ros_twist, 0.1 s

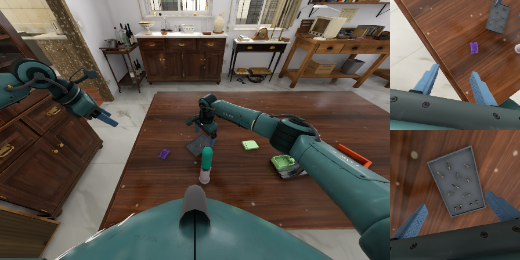R 559 -47 66, 0 3 -100, 81 58 2, 110. L 480 315 258, 29 -29 -91, -71 -70 -1, 60. Base. Head 0 45. Camera 111 0 570, 71 0 -71, 0 -100 0

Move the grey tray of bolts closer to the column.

right_twist: {linear: {x: 0.020, y: 0.052, z: -0.098}, angular: {x: -0.12, y: 0.05, z: 0.26}}
right_gripper: {position: 0.110}
left_twist: {linear: {x: 0.000, y: 0.000, z: 0.000}, angular: {x: 0.00, y: 0.00, z: 0.00}}
left_gripper: {position: 0.060}
cmd_vel: {linear: {x: 0.000, y: 0.000}, angular: {z: 0.00}}
head: {pan: 0.00, tilt: 0.00}
